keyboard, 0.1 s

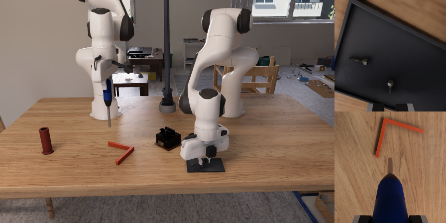R -244 322 1063, -1 100 0, -14 0 -99, 34. L 143 593 923, -1 100 -1, 90 1 44, 11. Camera 631, 0 38 92, 100 0 0

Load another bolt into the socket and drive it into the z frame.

R> x34 L> f2 w1 q1 z3
